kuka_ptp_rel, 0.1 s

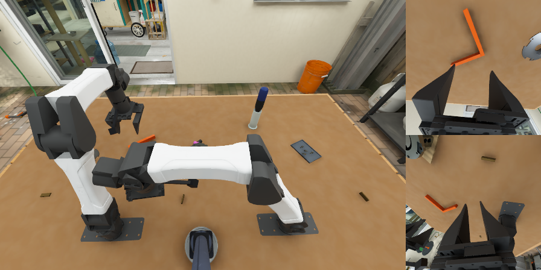R joints 85 35 60 71 107 -15, 162 126 879, 32 19 -93, -93 -11 -34, 28. L joints 1 20 78 77 91 -2, 397 298 889, 8 1 -100, 6 100 1, 75. Camera -82 -2 1403, 66 -2 -75, -3 -100 0

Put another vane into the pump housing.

R: PTP_REL {A1 0.00, A2 -0.51, A3 1.38, A4 -0.33, A5 -1.27, A6 -6.23}
